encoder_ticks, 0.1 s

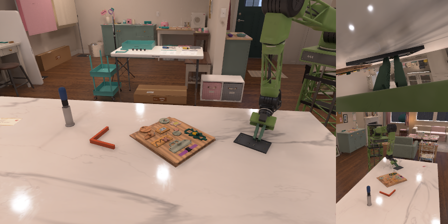R joints -1 73 122 159 71 -6, 841 96 10, 76 35 -55, -42 91 0, 11. Torso joints 816. Base. Camera 1653 574 593, -49 -74 -45, -83 55 0
2035,2875,3442,3861,2859,1976,11,816,0,0,2048

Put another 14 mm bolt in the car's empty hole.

2035,2876,3441,3861,2859,1976,0,816,0,0,2048
